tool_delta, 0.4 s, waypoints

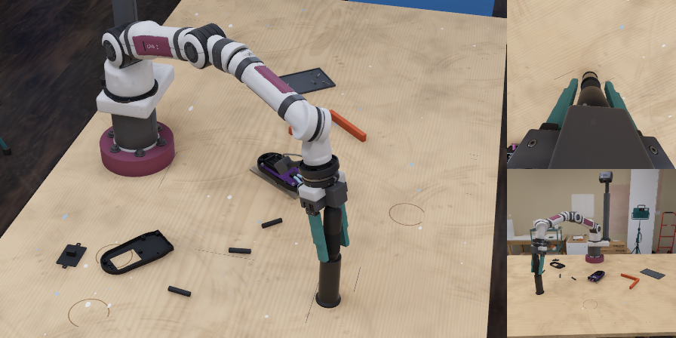R 133 1024 1120, 18 97 -19, -71 0 -71, 46. Camera 1160, -1 60 80, 100 1 0

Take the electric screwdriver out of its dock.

R501499494500500500454
